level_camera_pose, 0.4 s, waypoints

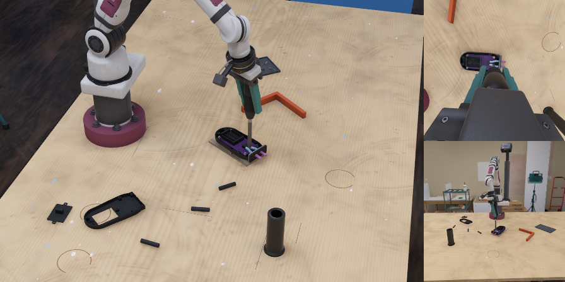R 90 993 1458, 19 97 17, 68 0 -73, 32. Camera 1160, -1 60 80, 100 1 0
R523748615519597517568500427032

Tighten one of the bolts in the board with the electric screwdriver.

R521748613519596518568500427000
